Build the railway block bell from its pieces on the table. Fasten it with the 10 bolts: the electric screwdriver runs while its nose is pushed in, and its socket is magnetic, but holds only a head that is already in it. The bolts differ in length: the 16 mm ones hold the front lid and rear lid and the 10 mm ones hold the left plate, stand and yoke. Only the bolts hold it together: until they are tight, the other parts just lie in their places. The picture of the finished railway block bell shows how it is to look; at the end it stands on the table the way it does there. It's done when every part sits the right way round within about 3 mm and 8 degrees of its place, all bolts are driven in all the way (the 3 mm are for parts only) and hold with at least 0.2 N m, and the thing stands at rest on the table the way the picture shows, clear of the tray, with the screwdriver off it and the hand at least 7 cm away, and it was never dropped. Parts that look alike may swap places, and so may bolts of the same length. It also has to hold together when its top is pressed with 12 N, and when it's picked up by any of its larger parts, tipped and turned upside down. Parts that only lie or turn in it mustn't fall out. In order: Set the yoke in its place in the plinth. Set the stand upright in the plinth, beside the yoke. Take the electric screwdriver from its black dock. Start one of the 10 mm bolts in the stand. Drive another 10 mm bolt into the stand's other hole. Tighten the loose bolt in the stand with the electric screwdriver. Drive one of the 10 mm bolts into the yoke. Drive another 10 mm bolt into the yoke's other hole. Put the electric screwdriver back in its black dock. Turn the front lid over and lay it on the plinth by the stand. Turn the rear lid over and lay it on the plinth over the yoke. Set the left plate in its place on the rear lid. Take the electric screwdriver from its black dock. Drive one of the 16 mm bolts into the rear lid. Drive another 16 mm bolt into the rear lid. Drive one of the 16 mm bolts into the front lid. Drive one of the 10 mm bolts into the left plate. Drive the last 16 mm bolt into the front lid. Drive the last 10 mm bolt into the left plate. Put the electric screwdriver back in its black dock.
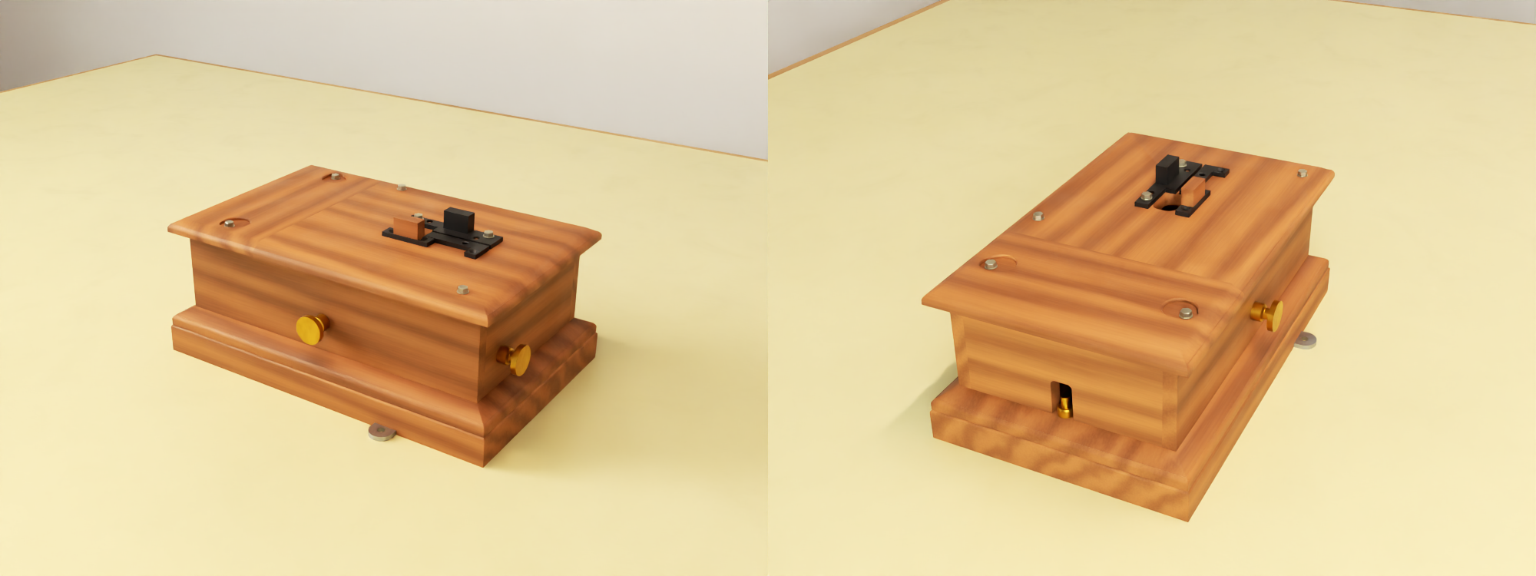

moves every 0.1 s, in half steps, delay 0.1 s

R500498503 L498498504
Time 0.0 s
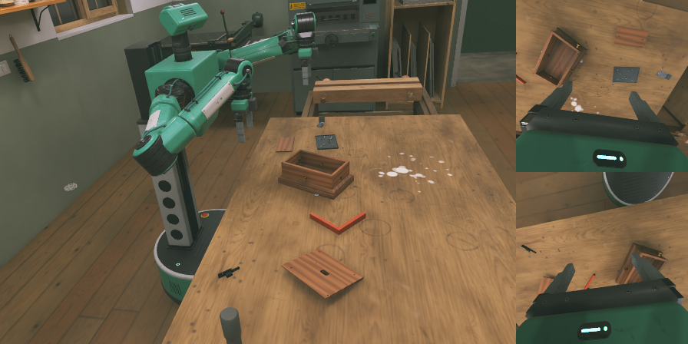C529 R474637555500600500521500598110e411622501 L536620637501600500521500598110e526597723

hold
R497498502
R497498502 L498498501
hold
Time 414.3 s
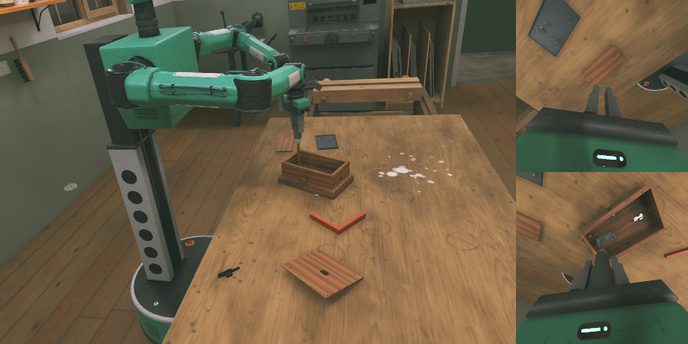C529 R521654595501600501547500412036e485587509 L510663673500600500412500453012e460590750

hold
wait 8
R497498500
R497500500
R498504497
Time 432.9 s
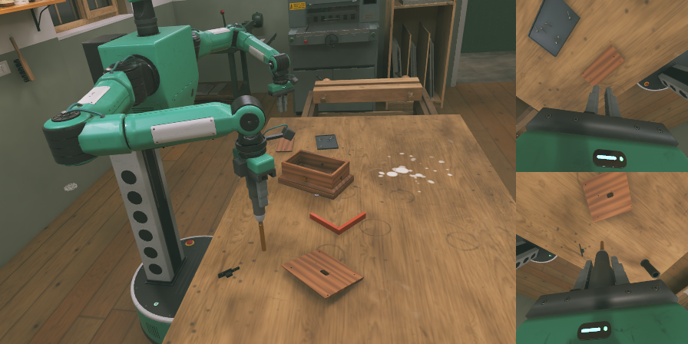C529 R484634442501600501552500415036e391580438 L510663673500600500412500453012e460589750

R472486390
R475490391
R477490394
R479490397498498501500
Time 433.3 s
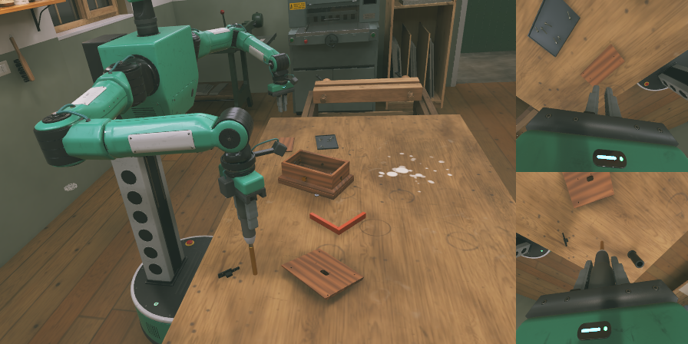C529 R479632419502600501553500415036e387580438 L510663673500600500412500453012e460589750

R479488397
R478488396
R477488390
R476492392497498500500e544492501
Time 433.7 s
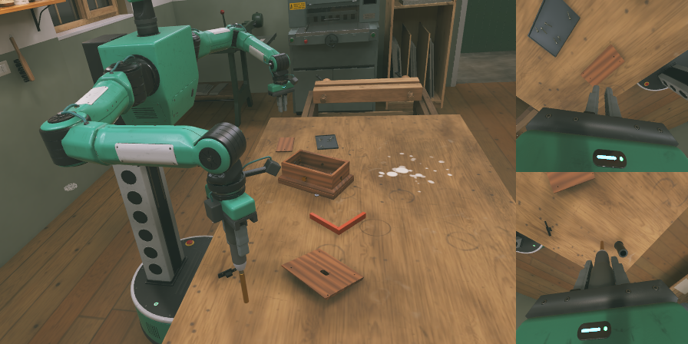C529 R474631396501600501554500416036e390580438 L510663673500600500412500453012e460589750

R477498401 Le502508499
R482502418e555494505
R488508440 Le502510499
R494508463e539494504
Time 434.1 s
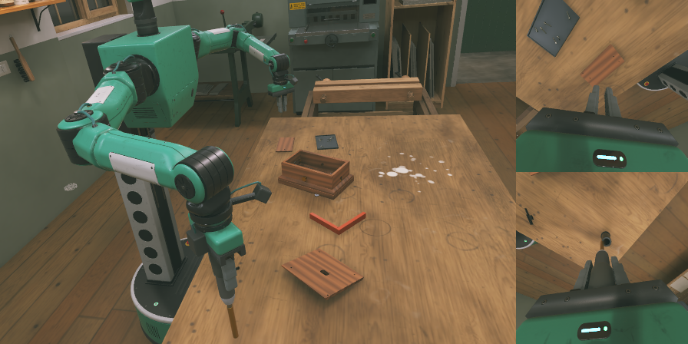C529 R470631376501600501554500416036e399580439 L510662673500600500412500453012e460589750

R496514483 Le502512499
R500502497e517492503
Le502512499
Re508490501
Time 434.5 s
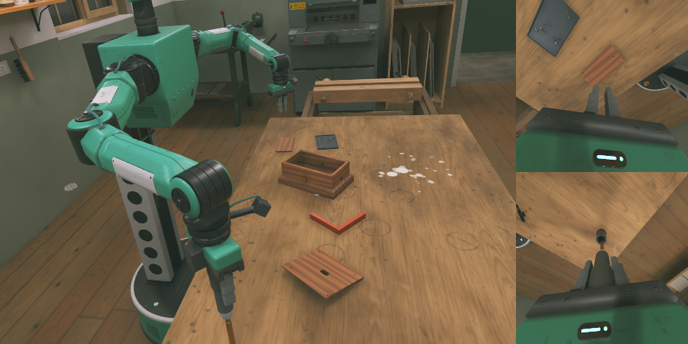C529 R469634372501600500554499416036e403581439 L510662673500600500412500453012e460589750

R498498504500500500500e508498501
Le504500499
Re508494501
Le502510499
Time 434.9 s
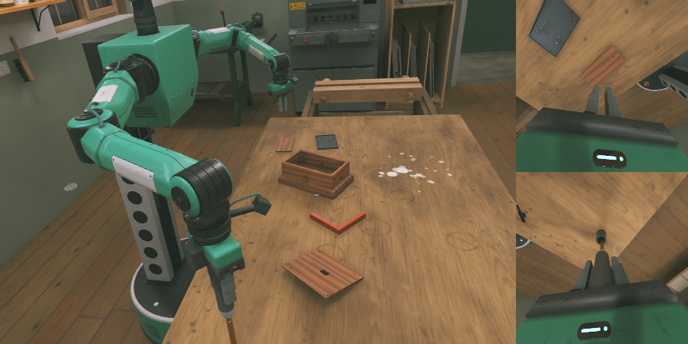C529 R470634373502600500554499416036e403580439 L510662673500600500412500453012e460588750

Re508490501
Le502510499
Re508492501
Le503512500
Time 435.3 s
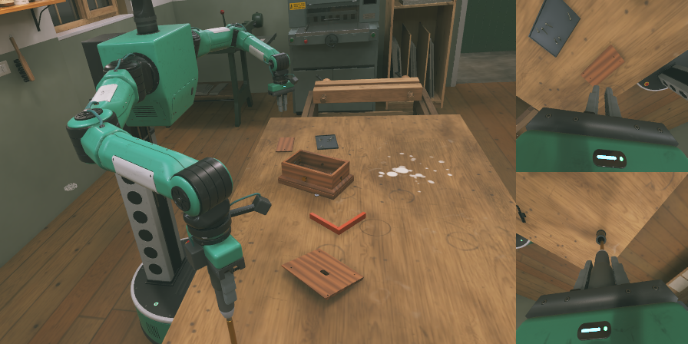C529 R470634373502600500554499416036e403580439 L510663673500600500412500453012e460588750

Re508492501
Le503512500
Re508490501
Re507496500
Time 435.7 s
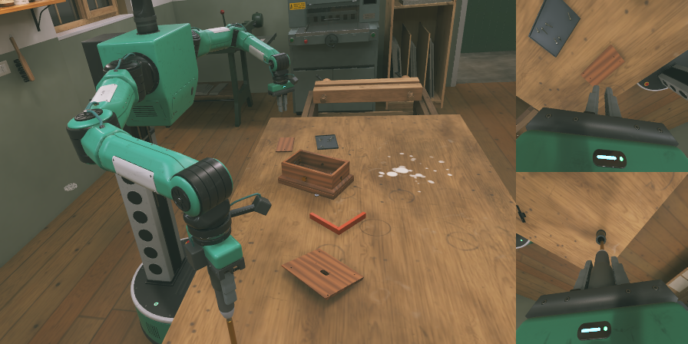C529 R470634373502600500554499416036e403580439 L510662673500600500412500453012e460588750

Le504500499
Re508494501
Re507496500
Le503500498
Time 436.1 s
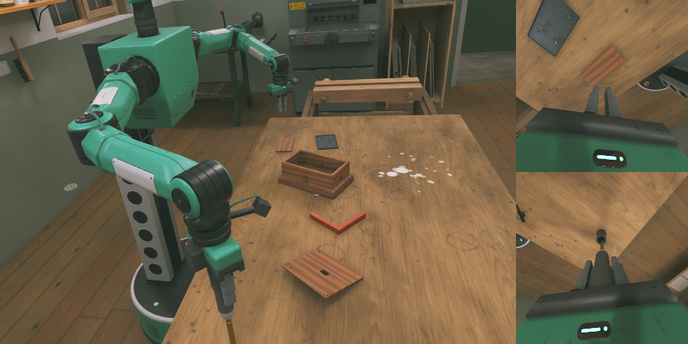C529 R470634373501600500554499416036e403582439 L510663673500600500412500453012e460590750

Re508494501
hold
hold
hold
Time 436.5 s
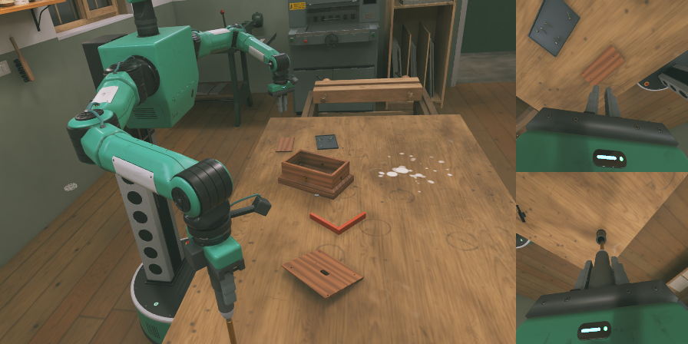C529 R470634373501600500554499416036e403581439 L510663673500600500412500453012e460590750

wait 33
R498496504
R499498506
R500504507
R500514507502500499500
R499528506
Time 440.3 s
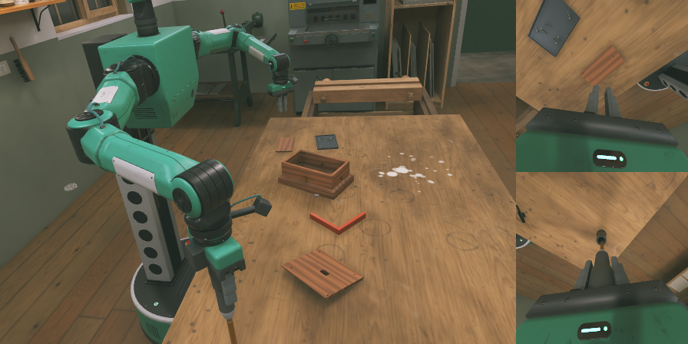C529 R470635373501600500554499416036e403581439 L510663673500600500412500453012e460590750

R502544506
R503558505
R501566504
R498568504e517518503
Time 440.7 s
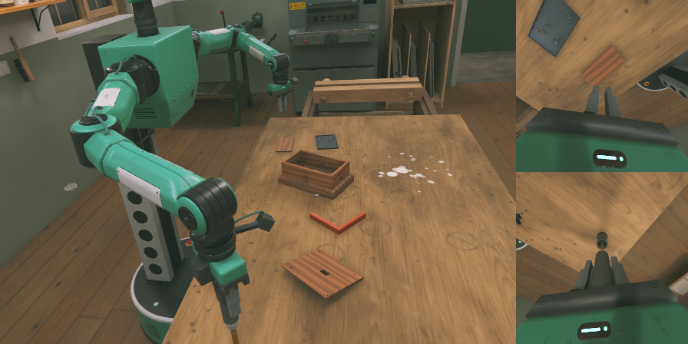C529 R471645374502600501554500416036e404584440 L510663673500600500412500453012e460590750

R500566503
R500560503
R500546503
R500528503
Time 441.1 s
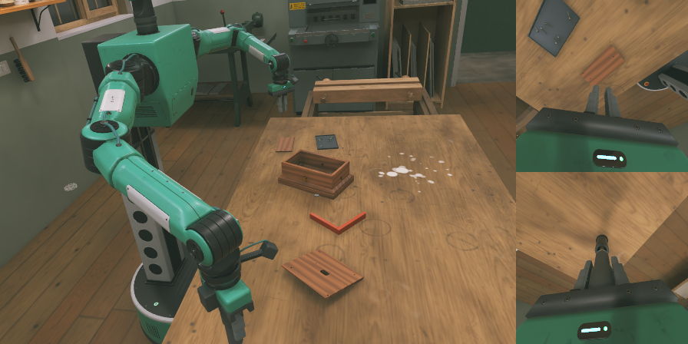C529 R471660374502600501554500416036e407588440 L510663673500600500412500453012e460589750

R498516504
R497508502
R497506502
R497508502
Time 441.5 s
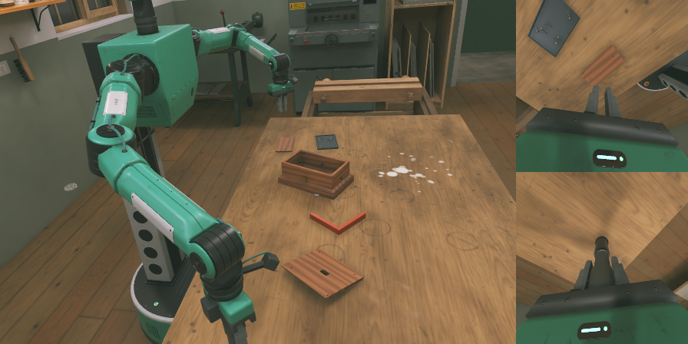C529 R471665374502600501554499416036e408590441 L510663673500600500412500453012e460589750

R497510502500500503500
hold
R497512502
hold
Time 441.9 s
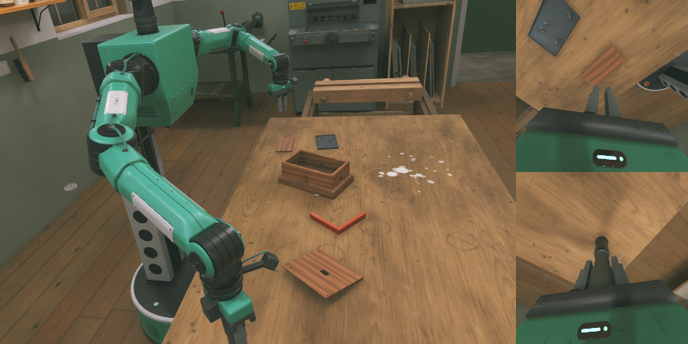C529 R471665374502600500554499416036e409591441 L510663673500600500412500453012e460589750

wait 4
R498510504
R497510507
R496510508
R492512506
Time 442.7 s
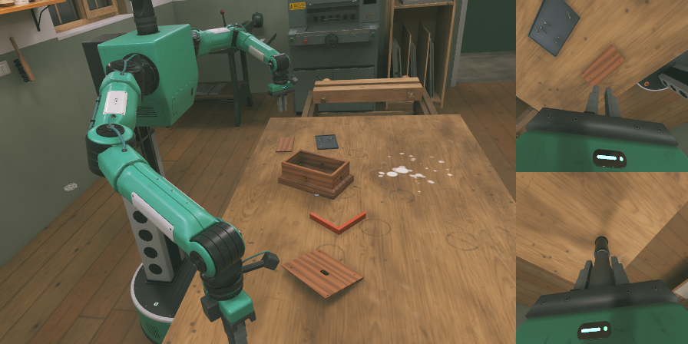C529 R471665374502600499554498416036e408591441 L510663673500600500412500453012e460589750

R491512504
R491512501
R492512499
R493510497
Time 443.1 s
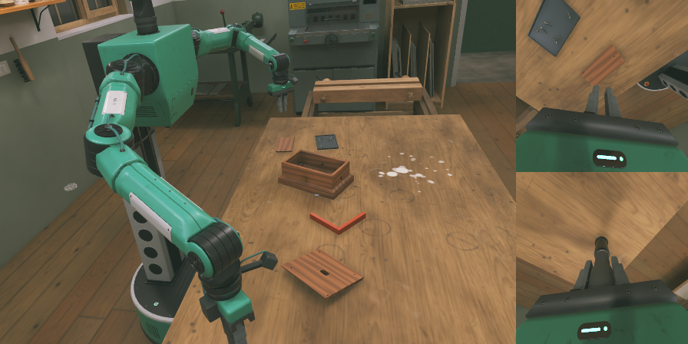C529 R471665374503600500554498416036e407590441 L510663673500600500412500453012e460589750

R494510499
R498512501
R498512504
R496510505
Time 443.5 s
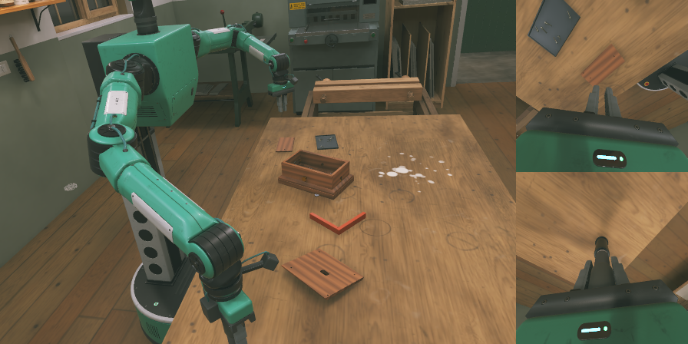C529 R471665374502600500554499416036e409591441 L510663673500600500412500453012e460589750

R493512505
R492512503
hold
R494512502
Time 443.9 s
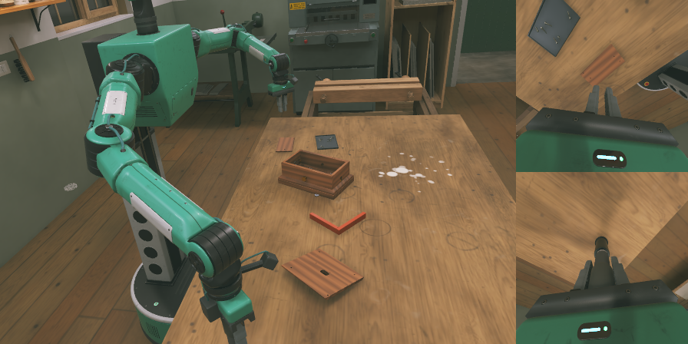C529 R471665374503600500554498416036e407591441 L510663673500600500412500453012e460589750

hold
hold
hold
R494514502502498503520
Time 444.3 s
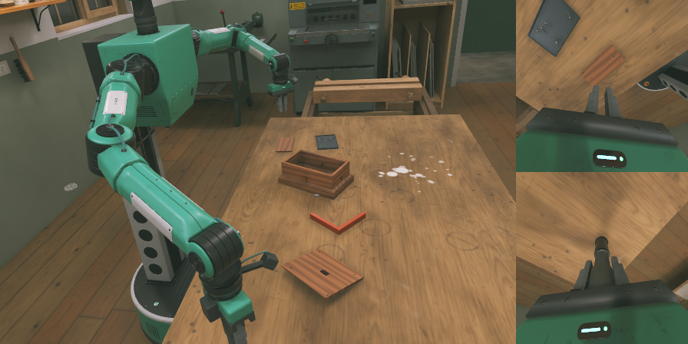C529 R471665374503600500554499416036e408591441 L510663673500600500412500453012e460589750

hold
hold
hold
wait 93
R497502502 L498506497500504500500
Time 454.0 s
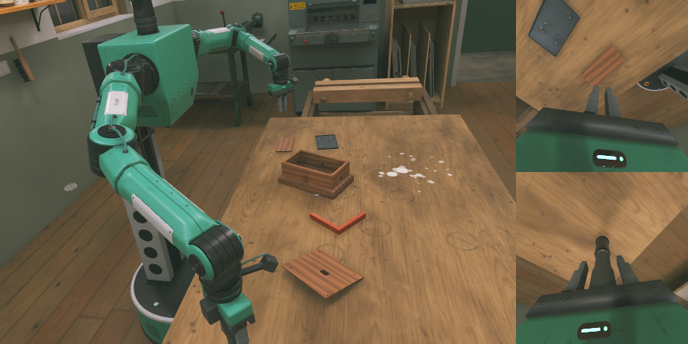C529 R470666374502600501555500416056e409591441 L510663673500600500412500453012e460589750

R497498502 L499516491500512500527
R497486502 L496534483500524500500
R496472501 L494554477500536500540
R496452501 L491576472500548500533
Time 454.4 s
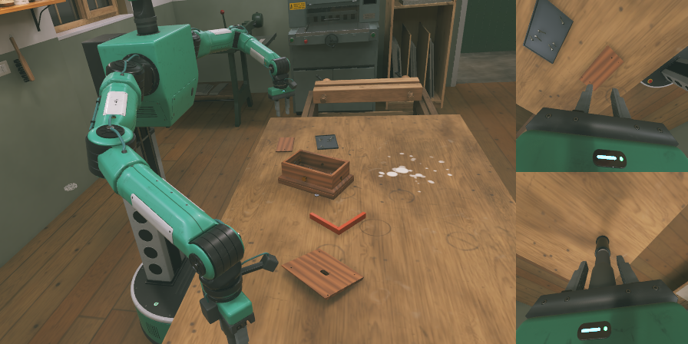C529 R470665374501600501555500416056e408591441 L510668670500600500407500464046e462590749

R498438501 L488594469500558500535
R500424503 L489596471500556500500
R500416503 L493590476500548500500
R497418502 L497576485500536500500
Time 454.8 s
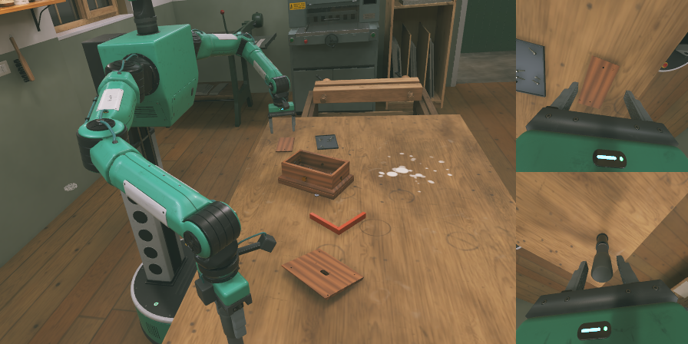C529 R470652374501600501555500416056e405586440 L508687664500600501400500502089e469598743

R498430504 L499558491500522500500e521522478
R499448506 L500540497499510498500
R498466504 L501524502
R497482502 L500512503
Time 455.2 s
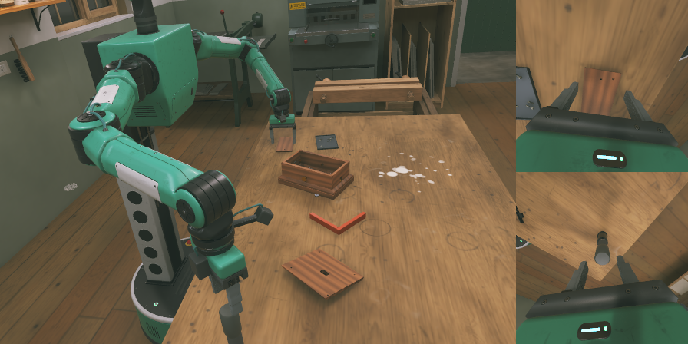C529 R470639374501600501555500416056e403582439 L508698662500600501401500516089e473603739

L500502503500500500500
hold
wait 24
L498500501
L500504503
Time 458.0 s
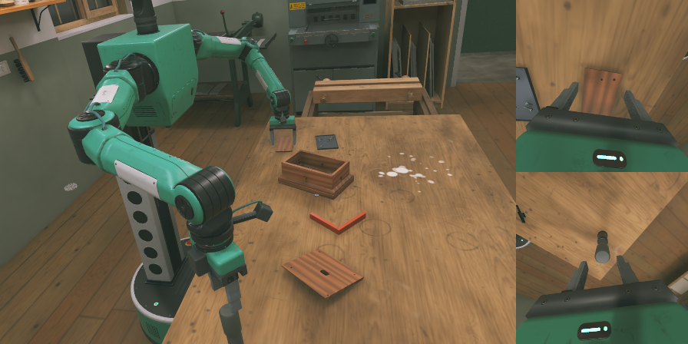C529 R470638374501600501555500416056e403581439 L508699662500600501401500516089e473604739

L502510506
L503518508
L503520508
L502520506500498500500
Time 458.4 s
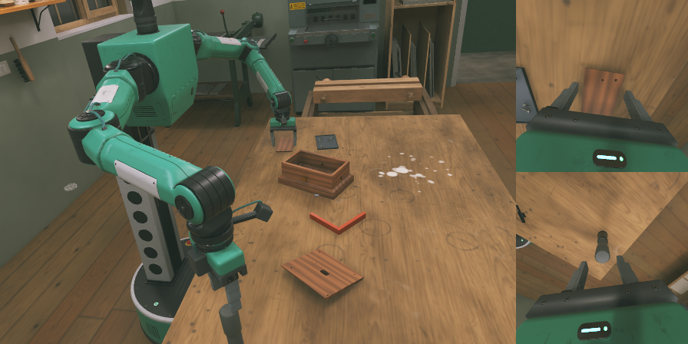C529 R470638374501600501555500416056e403581439 L509702663500600501401499516089e473605738

L501514504
L500510503
L498506501
hold
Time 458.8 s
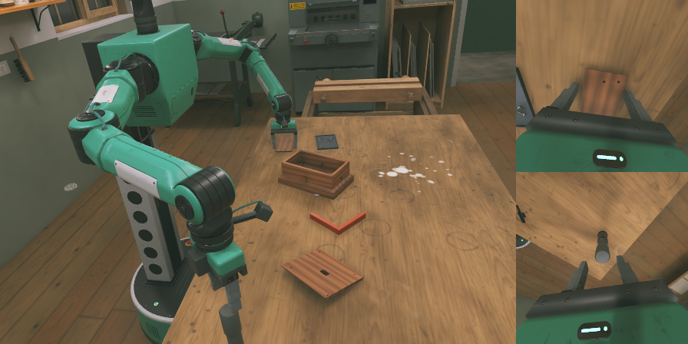C529 R470638374501600501555500416056e403581439 L509705664499600501401499516089e474606738

hold
L498500501500500500460
L498500501500500500460
L498500501499500498460
